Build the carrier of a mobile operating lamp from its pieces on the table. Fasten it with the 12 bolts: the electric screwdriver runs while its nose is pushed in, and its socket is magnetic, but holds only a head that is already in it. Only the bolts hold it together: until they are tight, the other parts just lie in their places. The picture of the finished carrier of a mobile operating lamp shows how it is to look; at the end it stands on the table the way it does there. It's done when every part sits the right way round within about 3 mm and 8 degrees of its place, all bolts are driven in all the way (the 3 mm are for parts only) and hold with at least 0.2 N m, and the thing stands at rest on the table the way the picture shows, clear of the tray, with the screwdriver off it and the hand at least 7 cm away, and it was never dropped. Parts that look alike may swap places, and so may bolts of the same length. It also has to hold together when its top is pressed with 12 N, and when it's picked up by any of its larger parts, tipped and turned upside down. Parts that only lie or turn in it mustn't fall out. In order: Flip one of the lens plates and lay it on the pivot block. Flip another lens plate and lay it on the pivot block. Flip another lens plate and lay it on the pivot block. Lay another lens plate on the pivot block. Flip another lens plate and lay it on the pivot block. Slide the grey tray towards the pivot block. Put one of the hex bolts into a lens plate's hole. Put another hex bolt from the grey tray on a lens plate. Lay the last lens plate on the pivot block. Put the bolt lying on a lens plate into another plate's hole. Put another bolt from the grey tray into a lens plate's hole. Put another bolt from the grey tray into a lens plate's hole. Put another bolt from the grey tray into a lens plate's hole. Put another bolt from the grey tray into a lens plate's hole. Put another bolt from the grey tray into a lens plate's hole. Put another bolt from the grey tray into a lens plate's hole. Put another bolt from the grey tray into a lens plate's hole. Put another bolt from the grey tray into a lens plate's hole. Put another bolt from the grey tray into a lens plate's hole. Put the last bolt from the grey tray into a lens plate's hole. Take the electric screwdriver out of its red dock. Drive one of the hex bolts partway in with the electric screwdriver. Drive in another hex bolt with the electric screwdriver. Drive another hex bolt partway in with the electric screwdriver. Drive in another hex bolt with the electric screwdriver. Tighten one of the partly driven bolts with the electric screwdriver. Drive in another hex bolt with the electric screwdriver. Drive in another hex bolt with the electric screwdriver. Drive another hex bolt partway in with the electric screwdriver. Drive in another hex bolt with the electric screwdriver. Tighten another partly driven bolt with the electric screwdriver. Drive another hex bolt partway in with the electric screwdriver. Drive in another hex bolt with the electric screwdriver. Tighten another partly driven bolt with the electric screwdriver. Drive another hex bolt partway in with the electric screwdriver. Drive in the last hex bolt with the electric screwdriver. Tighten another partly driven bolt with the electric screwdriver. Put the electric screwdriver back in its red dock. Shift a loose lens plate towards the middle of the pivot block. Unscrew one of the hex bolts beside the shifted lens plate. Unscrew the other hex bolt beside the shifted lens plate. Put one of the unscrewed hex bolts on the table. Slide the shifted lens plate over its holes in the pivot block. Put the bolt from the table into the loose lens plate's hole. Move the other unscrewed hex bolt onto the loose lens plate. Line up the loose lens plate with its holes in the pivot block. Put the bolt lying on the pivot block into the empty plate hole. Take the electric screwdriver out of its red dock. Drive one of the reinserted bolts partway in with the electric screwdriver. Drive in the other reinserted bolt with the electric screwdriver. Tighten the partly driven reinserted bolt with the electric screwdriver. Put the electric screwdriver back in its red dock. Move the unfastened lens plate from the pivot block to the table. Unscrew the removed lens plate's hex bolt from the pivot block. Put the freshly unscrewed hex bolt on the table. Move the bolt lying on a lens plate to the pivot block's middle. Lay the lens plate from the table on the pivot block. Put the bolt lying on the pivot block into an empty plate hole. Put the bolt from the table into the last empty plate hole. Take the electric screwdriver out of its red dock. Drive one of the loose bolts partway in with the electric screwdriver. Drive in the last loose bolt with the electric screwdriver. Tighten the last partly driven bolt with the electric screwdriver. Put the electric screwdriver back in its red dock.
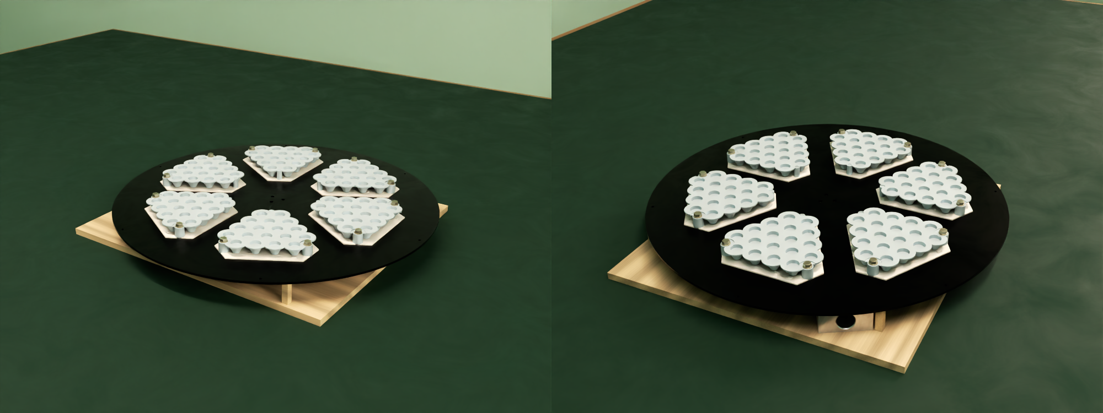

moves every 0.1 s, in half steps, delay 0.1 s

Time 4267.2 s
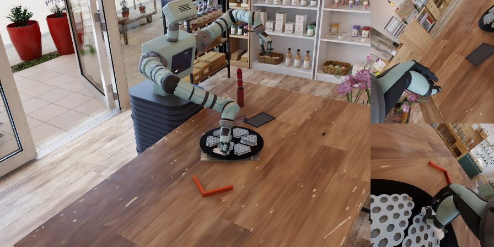C529 R532744615502600502458502410007t515525590i515553592m505536562e473667643 L606680766500600502433499574010t513473605i518449605m503450605e567647855

Ri501495500
Ri501495500
Rt500502500i500495500
Rt500502500i500495500
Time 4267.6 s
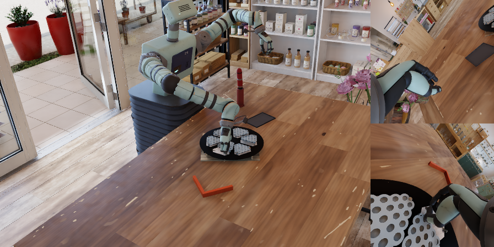C529 R532744615502600502458502410000t515529591i516547592m505536562e473667643 L606680766500600502433499574010t513473605i518449605m503450605e567647855

Rt500503500i500499500
Rt500504500i500500499
R499498501t500504500
Rt500504500
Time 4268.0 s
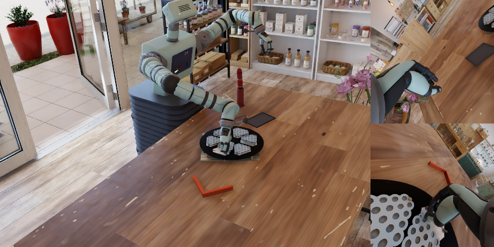C529 R532744615502600502458502410000t515532591i515547592m505536562e473667643 L606680766500600502433499574010t513473605i518449605m503450605e567647855

Rt500500499i501497499
Rt500502498i501494497m500500498
Rm500500497
hold
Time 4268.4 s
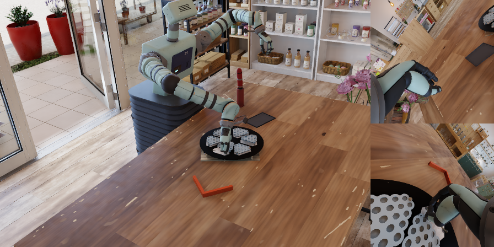C529 R532744615502600502458502410000t515532590i516546592m505537560e473667643 L606680766500600502433499574010t513473605i518449605m503450605e567647855

Rt501504498m500500497
hold
R497498500m500500497
hold
R497498500500496500500m500500497e506498503
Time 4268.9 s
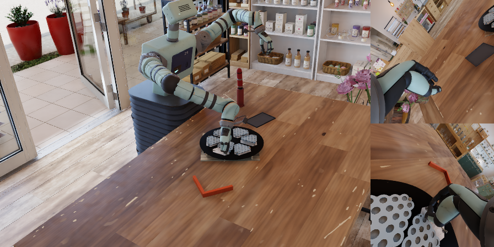C529 R532744615502600502458502410000t515532590i515546592m505537557e472667643 L606680766500600502433499574010t513473605i518449605m503450605e567647855

R497498500500486500500
R499500501500474500500m500501498
R497500500500462500500
R497498500500452500500
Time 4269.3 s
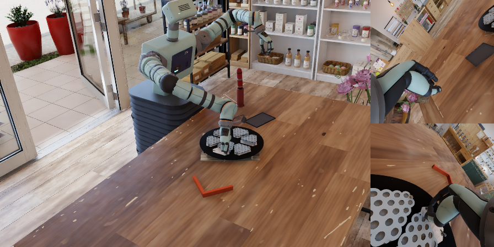C529 R532744615501600502476502403000t515532590i515546592m505537554e469666642 L606680766500600502433499574010t513473605i518449605m503450605e567647855

R497498500500448500500
R497498500500448500500
R497498500501448499500
R497498500501448499500i501495498
